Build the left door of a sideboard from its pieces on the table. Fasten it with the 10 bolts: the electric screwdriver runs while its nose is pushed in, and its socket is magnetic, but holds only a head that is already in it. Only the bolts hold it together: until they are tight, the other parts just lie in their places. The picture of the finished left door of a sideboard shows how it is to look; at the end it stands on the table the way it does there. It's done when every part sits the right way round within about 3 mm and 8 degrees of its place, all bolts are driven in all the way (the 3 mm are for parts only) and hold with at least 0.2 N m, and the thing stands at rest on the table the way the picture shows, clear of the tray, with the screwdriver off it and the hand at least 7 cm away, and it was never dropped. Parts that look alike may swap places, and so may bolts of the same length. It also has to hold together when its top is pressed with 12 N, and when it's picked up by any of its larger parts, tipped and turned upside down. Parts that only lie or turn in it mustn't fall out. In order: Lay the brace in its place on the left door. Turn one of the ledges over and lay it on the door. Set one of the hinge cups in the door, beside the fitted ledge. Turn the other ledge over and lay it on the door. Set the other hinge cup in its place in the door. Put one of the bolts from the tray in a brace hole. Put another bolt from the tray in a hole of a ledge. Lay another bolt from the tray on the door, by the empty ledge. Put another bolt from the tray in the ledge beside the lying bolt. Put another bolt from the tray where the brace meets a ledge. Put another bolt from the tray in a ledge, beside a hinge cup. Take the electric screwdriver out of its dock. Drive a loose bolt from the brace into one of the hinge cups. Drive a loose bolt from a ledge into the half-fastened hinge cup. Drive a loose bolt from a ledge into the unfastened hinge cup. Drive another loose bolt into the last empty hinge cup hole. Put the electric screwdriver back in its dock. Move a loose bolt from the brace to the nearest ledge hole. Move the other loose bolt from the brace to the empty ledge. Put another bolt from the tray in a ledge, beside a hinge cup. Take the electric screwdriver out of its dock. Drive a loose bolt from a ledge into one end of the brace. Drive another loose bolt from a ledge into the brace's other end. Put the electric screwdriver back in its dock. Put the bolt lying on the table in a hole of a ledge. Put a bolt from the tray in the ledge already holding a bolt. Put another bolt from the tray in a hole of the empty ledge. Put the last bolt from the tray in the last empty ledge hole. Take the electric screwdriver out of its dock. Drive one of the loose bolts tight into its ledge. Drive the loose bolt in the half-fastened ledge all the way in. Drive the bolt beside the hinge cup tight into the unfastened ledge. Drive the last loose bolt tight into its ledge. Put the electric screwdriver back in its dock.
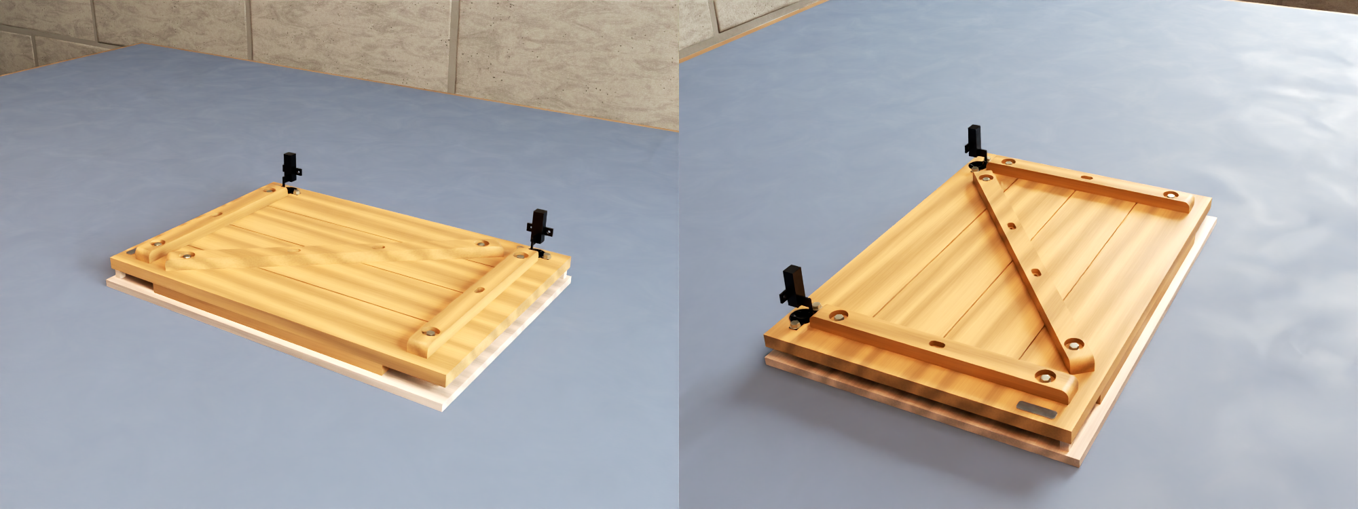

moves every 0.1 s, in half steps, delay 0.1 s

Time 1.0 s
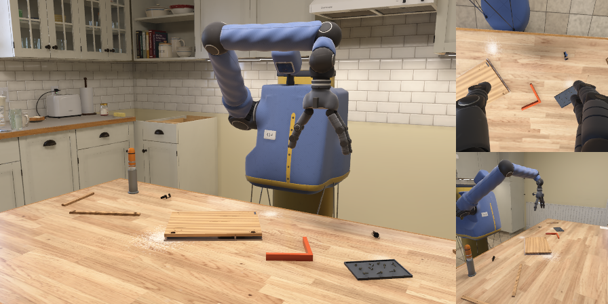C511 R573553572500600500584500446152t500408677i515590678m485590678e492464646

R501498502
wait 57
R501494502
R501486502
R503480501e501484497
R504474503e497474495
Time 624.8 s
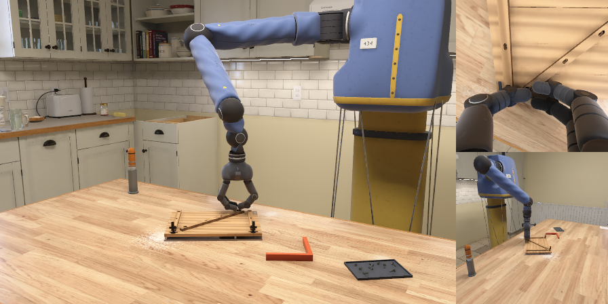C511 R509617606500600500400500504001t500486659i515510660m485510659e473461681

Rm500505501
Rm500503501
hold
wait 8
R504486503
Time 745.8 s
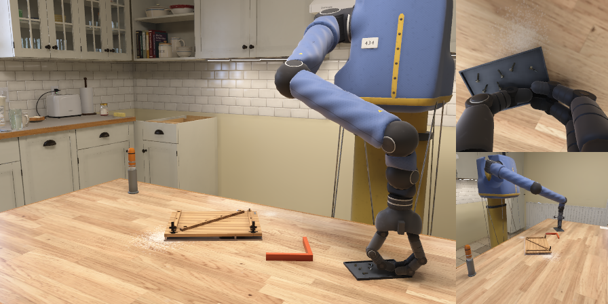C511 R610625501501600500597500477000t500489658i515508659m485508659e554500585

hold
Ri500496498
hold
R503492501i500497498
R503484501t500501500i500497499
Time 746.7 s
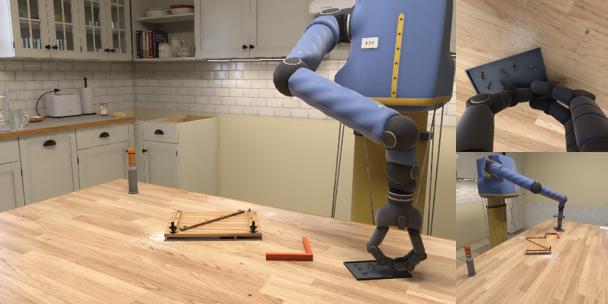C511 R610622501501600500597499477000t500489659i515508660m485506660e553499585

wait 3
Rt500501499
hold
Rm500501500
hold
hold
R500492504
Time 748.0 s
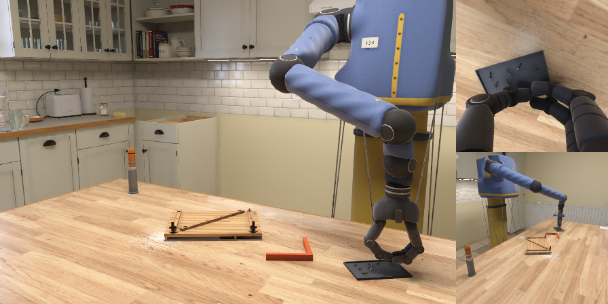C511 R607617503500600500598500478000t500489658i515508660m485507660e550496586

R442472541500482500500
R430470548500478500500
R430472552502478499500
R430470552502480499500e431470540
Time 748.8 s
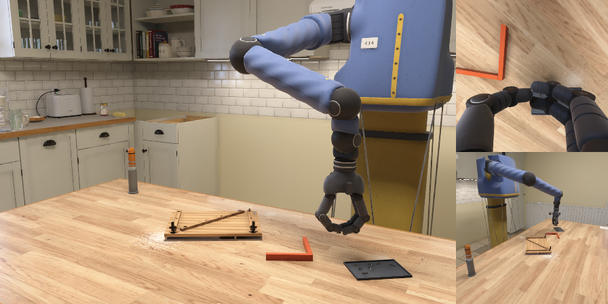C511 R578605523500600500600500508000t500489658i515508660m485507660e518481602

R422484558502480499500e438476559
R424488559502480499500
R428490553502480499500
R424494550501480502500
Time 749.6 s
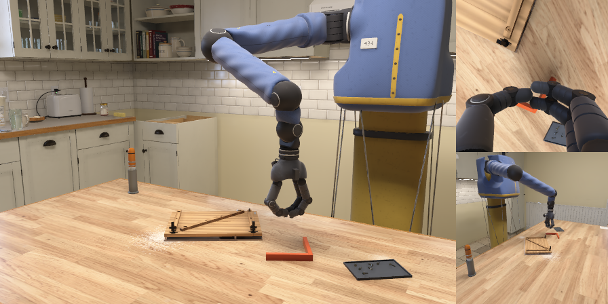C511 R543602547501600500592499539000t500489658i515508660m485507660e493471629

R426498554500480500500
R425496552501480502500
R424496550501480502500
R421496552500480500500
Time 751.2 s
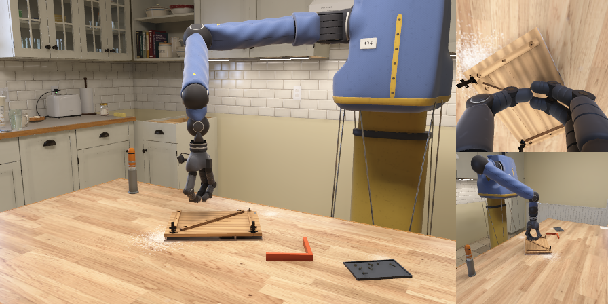C511 R473606595500600500551500586000t500489658i515507660m485507660e472461685

R441512544499482503500
R455512535498484501500
R468510525500490500500e501502506
R479510517501496502500t500501500
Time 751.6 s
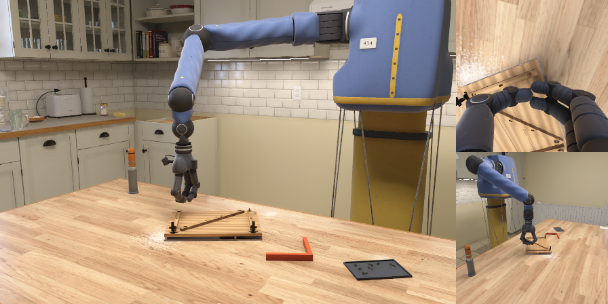C511 R462609603500600500540500592000t500489658i515507660m485507660e472461693

R484512512
R489518510
R497520504m500499500
R503518501
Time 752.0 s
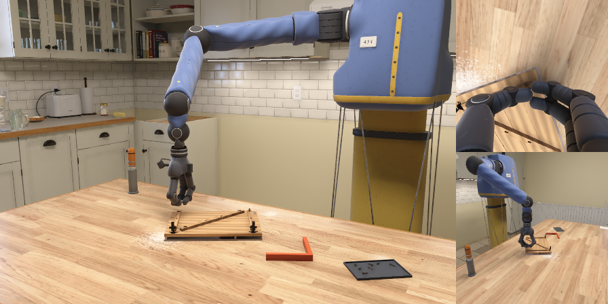C511 R458613606500600500538500592000t500489659i515507660m485507660e472462693

R504508500
hold
Ri500498499
hold
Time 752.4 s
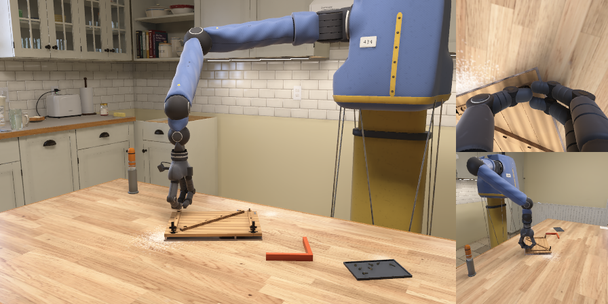C511 R458616606500600500538500592000t500489659i515507660m485506660e472463693

hold
hold
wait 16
R503498501
R502504499
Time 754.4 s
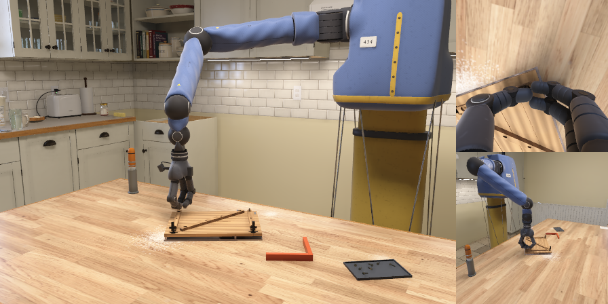C511 R458615606500600500538500592000t500489659i515507660m485506660e472463693

R502508499
R502506499
hold
hold
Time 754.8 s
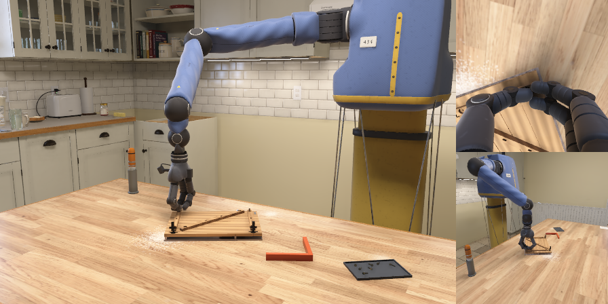C511 R458617605500600500538500592000t500489659i515508660m485506660e472464692

hold
hold
hold
hold
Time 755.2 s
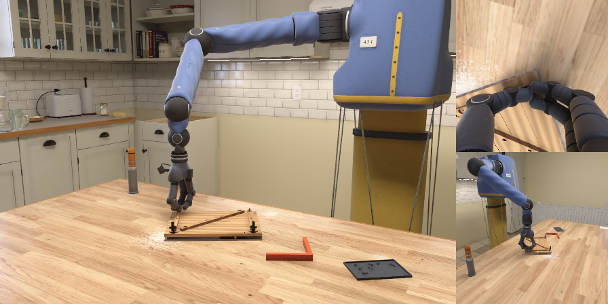C511 R458617605500600500538500592000t500490659i515507660m485506660e472464692

R503496501499500498500t500501499
hold
hold
hold
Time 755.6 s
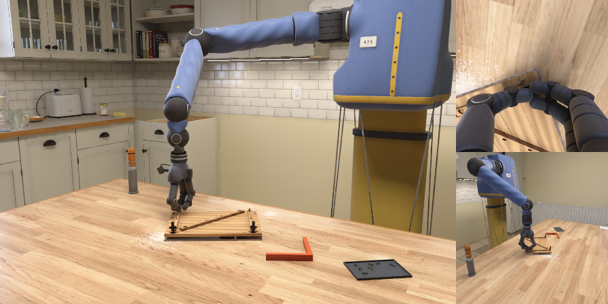C511 R458617605501600500538500592000t500490658i515506659m485506660e472464692

hold
hold
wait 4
R502494499
R500494500
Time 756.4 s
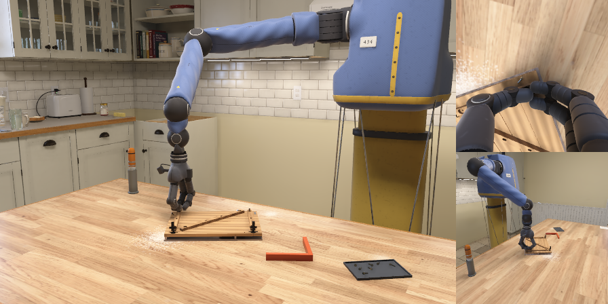C511 R458617606501600500538500592000t500491658i515506659m485506660e472464692

R500494500
hold
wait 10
R505496502
hold
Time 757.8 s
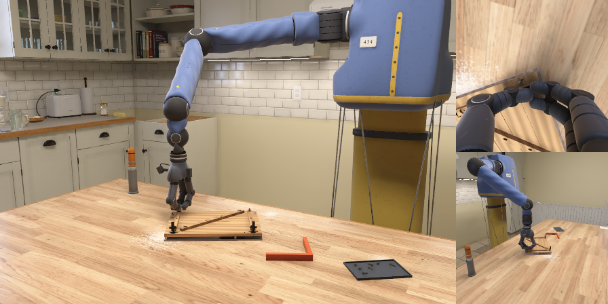C511 R457617605501600500538500592000t500491658i515506659m485506660e472464692

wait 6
Rt500499500i500502500m500502500
Rt500495500i500506500m500506500
Rt500492501i500510501m500510501
Ri500509501
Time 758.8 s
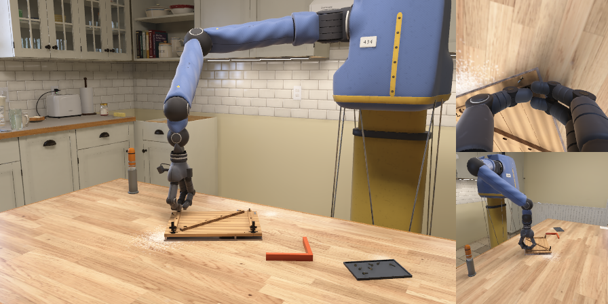C511 R458617605501600500538500592000t500489658i515508659m485508660e472464692

hold
Rt500498500m500502500
hold
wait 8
R503488501
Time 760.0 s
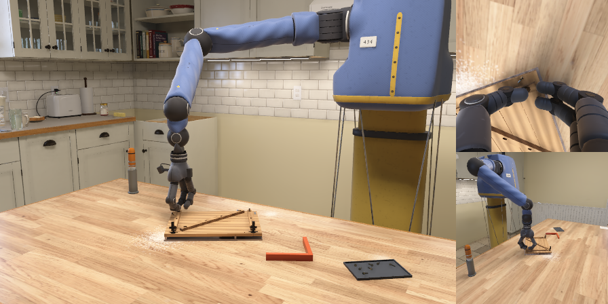C511 R458617605501600500538500592012t500482659i515516660m485516660e472464692

R504472500
R510462497
R519464493
R519474493
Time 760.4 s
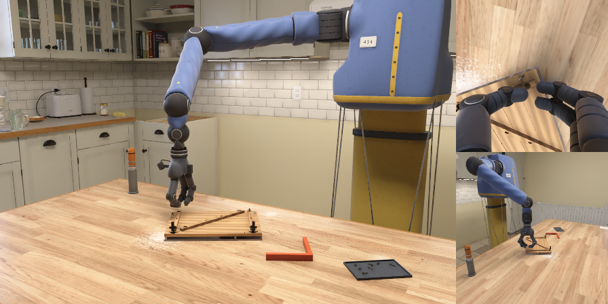C511 R458612605500600499538500592012t500482659i515516660m485516660e472462694

hold
hold
hold
R503496501
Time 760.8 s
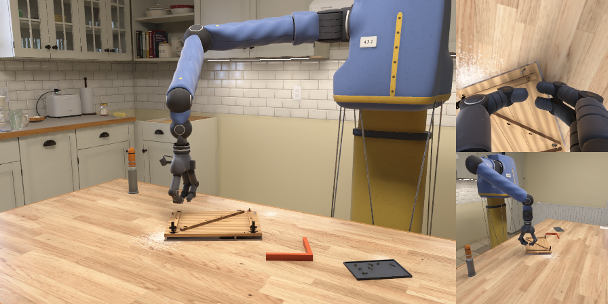C511 R460610604500600500538500592012t500482659i515516660m485516660e472461694

hold
hold
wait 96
R508492498
R517484494
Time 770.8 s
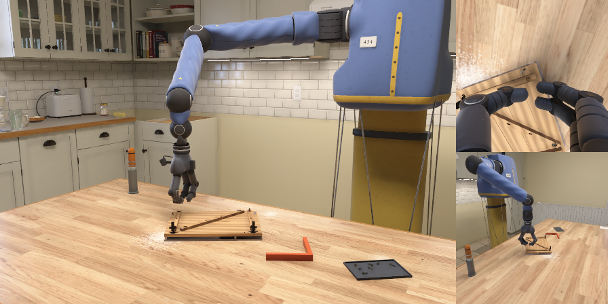C511 R460610604501600500538500592012t500482659i515516660m485516660e472461694

R529478486501498502500
R542480473501494502500
R557482461500490500500e502496463
R570484457500488500500
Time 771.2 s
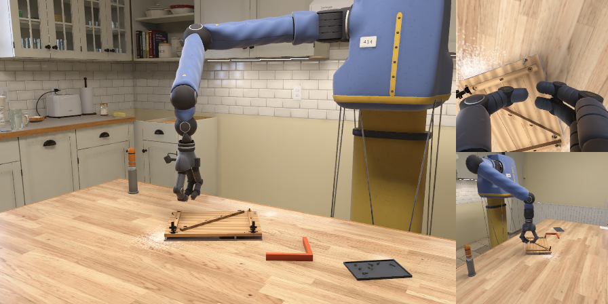C511 R466606601500600500536500593012t500482659i515517660m485516660e472460692

R580484454500486500500
R583482455500486500500
R585482454500488500500e508500447
R585486454502488499500
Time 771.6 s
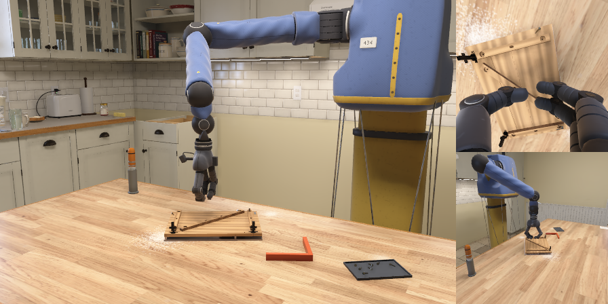C511 R482603591500600500527501596012t500482659i515516660m485516660e473459683

R588490453502488499500
R588492453500488500500
R586490453499488498500e515504439
R584490457499488498500
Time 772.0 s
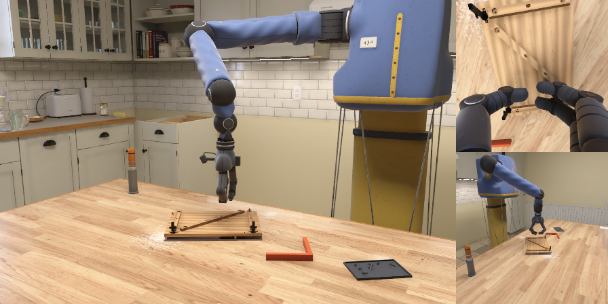C511 R501602580500600500518500598012t500482659i515516660m485516660e475460670

R584492457500486500500
R588494457500486500500
R591494454500488500500e528508429
R591494454500488500500
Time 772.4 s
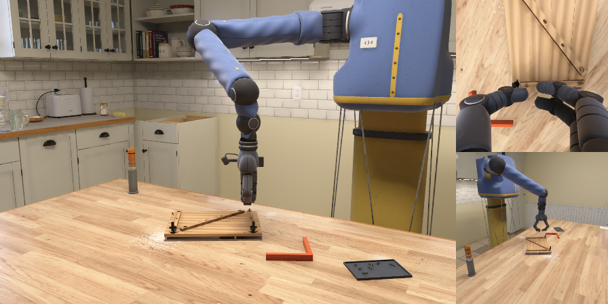C511 R517600572500600500509500600012t500482659i515516660m485516660e479461656

R591496454500488500500
R589500454500488500500
R585498452500488500500e537508429
R584498453500488500500
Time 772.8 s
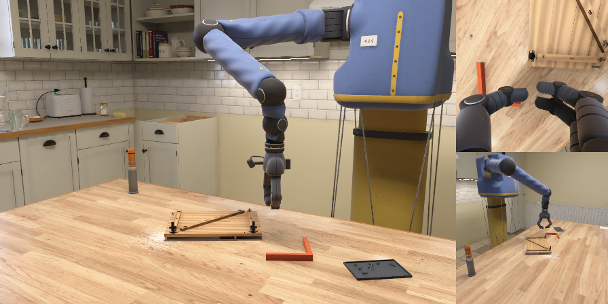C511 R539600560500600500499500600012t500482659i515516660m485516660e487463640

R585496452500486500500
R587498451500486500500
R587500451500488500500
R586502453498488501500e552510433
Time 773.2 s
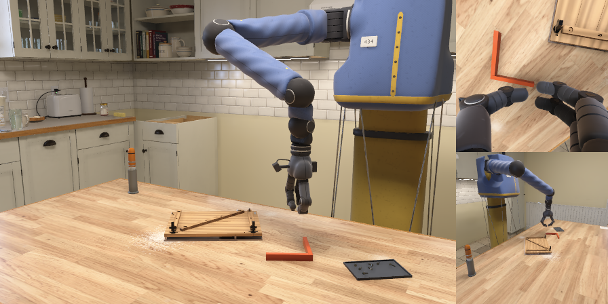C511 R557600549500600500489500599012t500482659i515516660m485516660e497465623

R585506454498488501500
R585508456500488500500
R587512455499486498500
R586518453499486498500
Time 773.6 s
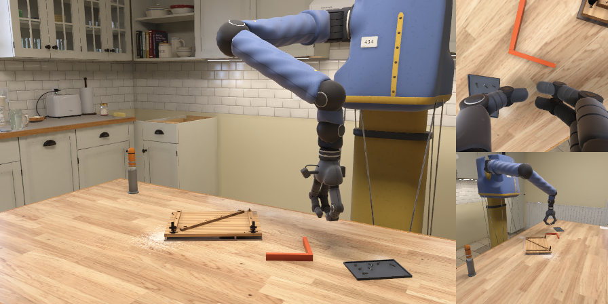C511 R576602538500600500479500598012t500482659i515516660m485516660e509467608

R583524451498488501500e572522438
R580524450498488501500
R577524453498488501500
R575528457498488501500
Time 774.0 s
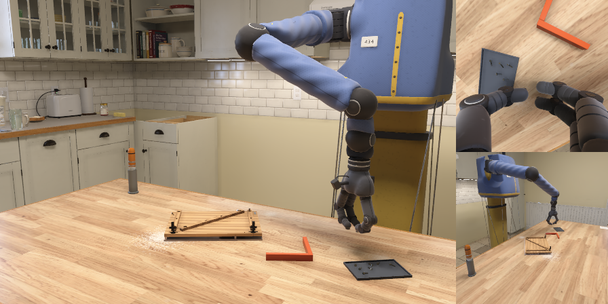C511 R594607527500600500470500595012t500482659i515517660m485516660e525472594

R573532458498488501500
R571532459498488501500
R563528465498490501500
R547520477497492499500
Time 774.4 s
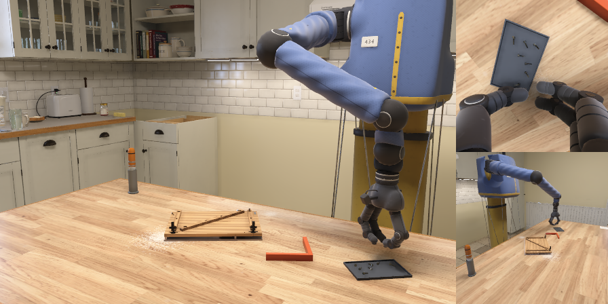C511 R608614519500600501462500592012t500482659i515517660m485516660e542478584

R530510488
R513502496
R503498501500500500500
R501498502
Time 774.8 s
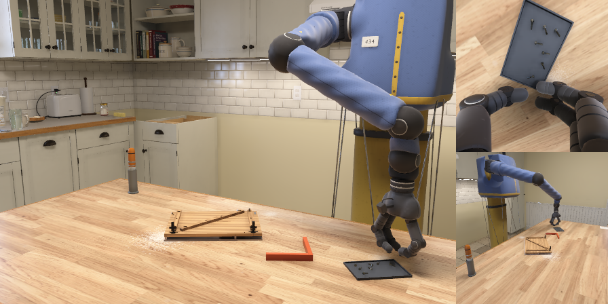C511 R617618514500600500458500591012t500482659i515517660m485516660e548480581

hold
hold
hold
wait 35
R496504497
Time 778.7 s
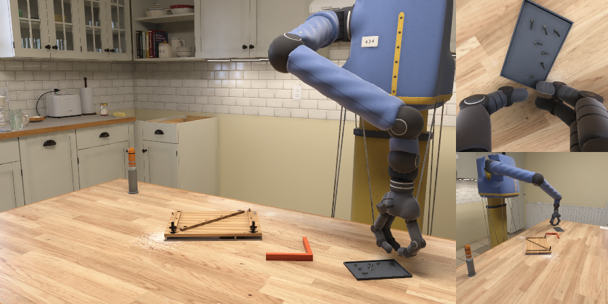C511 R617618514500600500458500591012t500482659i515517660m485516660e548480581

R491512495
R489518496500502500500
R491518495
R494516496
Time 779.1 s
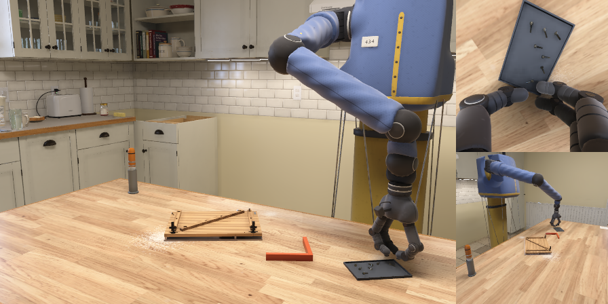C511 R615621513500600500458500591012t500482659i515517660m485516660e548482582

R497512499
hold
R501500502
hold
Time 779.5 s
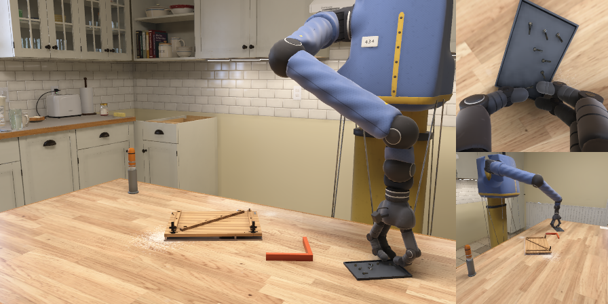C511 R614624513501600500458500591012t500482659i515517660m485516660e549484582

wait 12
R503500501
hold
R503502501
hold
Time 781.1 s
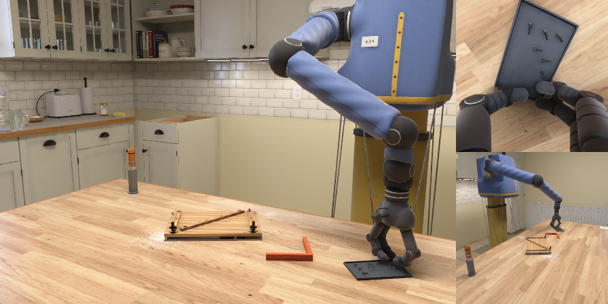C511 R614624513501600500458500591012t500482659i515517660m485516660e549484582

R502500499
R502500499
R501502502
R501502502
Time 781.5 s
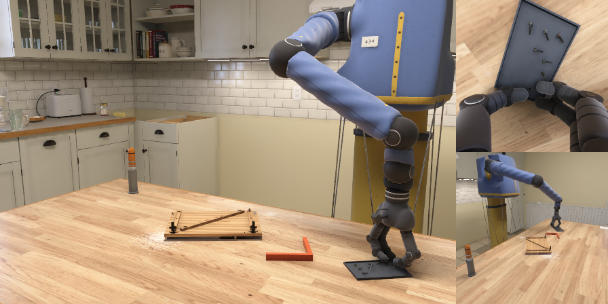C511 R613625513501600500458500591012t500482659i515517660m485516660e549484582

R501502502
R503498501m500501500
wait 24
R503496501
hold
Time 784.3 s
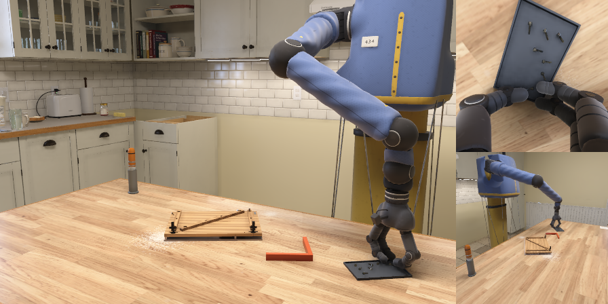C511 R613625513501600500458500591012t500482659i515517660m485516660e549485582

hold
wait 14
R501496502
hold
hold
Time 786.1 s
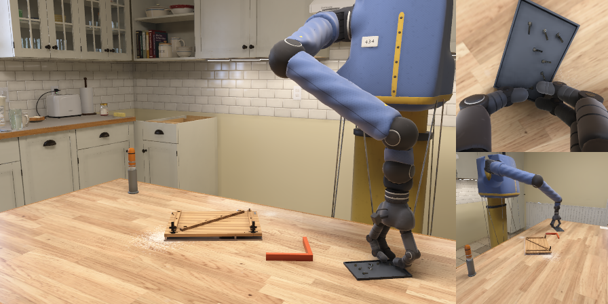C511 R613625513501600500458500591012t500482659i515517660m485516660e549484582

hold
R503498501501502502500
hold
hold
hold
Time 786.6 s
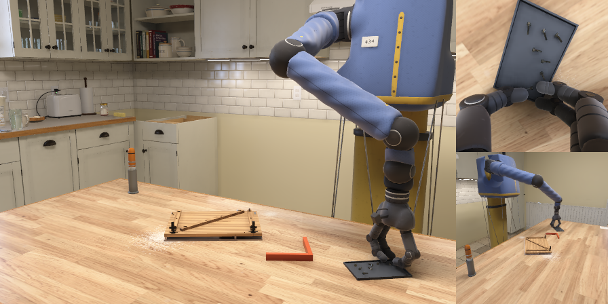C511 R613625513500600500459500591012t500482659i515517660m485516660e549484582

hold
hold
hold
hold
hold
hold
hold
hold
hold
hold
hold
R502498499
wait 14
R504496500
hold
R504496500
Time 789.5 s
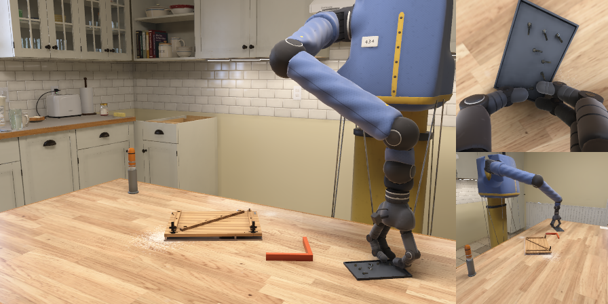C511 R613625513500600500459500591012t500482659i515517660m485516660e549484582

hold
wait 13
Rt500504500i500496500m500497500
Rt500505500i500495500m500495500
Rt500505500i500495500
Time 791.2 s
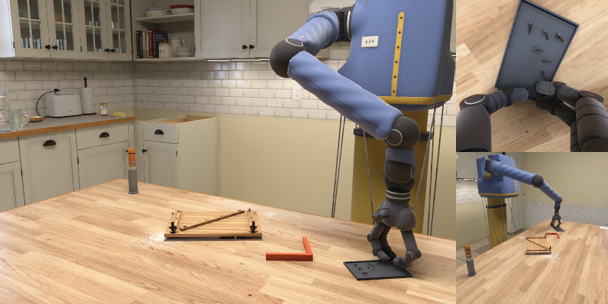C511 R614624513500600500459500591011t500482659i515516660m485516660e550484582

Rt500504500i500494499m500495500
Rt500504500i500494499m500495500
Rm500495500
Rt500499500i500500501m500499500
